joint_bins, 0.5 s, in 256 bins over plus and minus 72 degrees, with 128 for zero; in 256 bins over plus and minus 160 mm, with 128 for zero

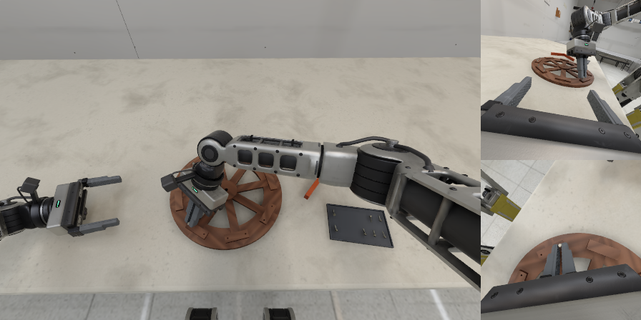R joints 56 3 -88 75 86 -70 -70, 316 119 36, -37 34 -86, 69 73 -1, 6. L joints 13 63 -53 66 -9 76 -134, 355 308 65, 27 -96 -11, -96 -27 0, 109. Torso joints 441. Base. Head 0 53. Camera 114 0 546, 60 0 -80, 0 -100 0

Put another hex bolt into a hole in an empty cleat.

128 128 128 128 128 128 128 49 128 128 128 128 128 128 128 252 128 128 128 128 128 128
